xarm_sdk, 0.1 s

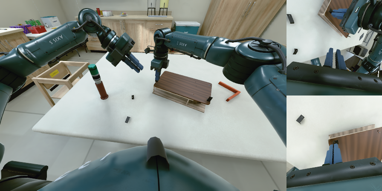R 581 -26 112, 1 0 -100, 91 -41 0, 1. L 468 64 231, 0 -71 -70, -1 -70 71, 9. Base. Head 6 45. Camera 110 8 431, 70 7 -71, 10 -99 0
right.set_servo_cartesian([581.0, -25.5, 112.0, 179.7, -0.1, 65.9])
right.set_gripper_position(10)
left.set_servo_cartesian([467.7, 64.1, 231.0, 134.8, -0.3, -0.2])
left.set_gripper_position(72)
base.move(0.0, 0.0, 0.0)
head.move(6.0, 44.9)

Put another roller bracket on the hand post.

right.set_servo_cartesian([581.1, -26.5, 107.8, 180.1, 0.1, 65.9])
right.set_gripper_position(20)
left.set_gripper_position(75)
head.move(6.2, 45.1)
